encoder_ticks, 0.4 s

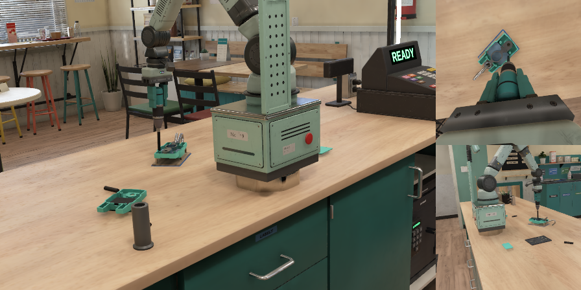R joints -9 31 -1 115 4 32 5, 433 42 206, 3 4 -100, 0 100 4, 36. Camera -1038 1251 552, 68 -69 -26, -72 -69 -5
1940,2396,2034,3360,2098,2414,2102,36

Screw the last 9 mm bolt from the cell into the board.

1934,2398,2032,3360,2095,2411,2109,0
